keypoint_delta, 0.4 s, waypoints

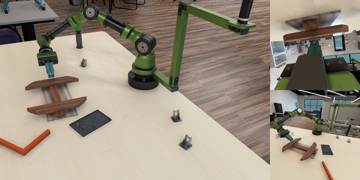R -399 600 1069, 34 49 -80, 92 1 40, 6. Camera 674, 2 54 84, 100 -3 0

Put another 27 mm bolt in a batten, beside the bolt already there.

R500504499505496500494496496
